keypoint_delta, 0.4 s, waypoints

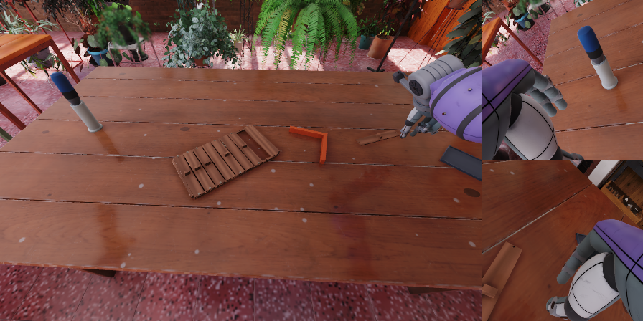R 522 399 442, 0 100 0, 98 0 20, 10, tips 15 29 125, 16 64 125, 6 44 74, -10 40 66. L -579 228 342, 5 100 -2, 35 -3 -94, 58, tips 15 -10 124, 21 -83 125, 4 -83 125, -12 -84 122. Base. Head -5 50. Camera 476, 0 77 64, 100 0 0

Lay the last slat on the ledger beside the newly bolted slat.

R498499500496501500505501502t500499499i500500500m500500500r500500500 L498501500502500496499500504t500500500i500500500r500499500 B503454547 E501500
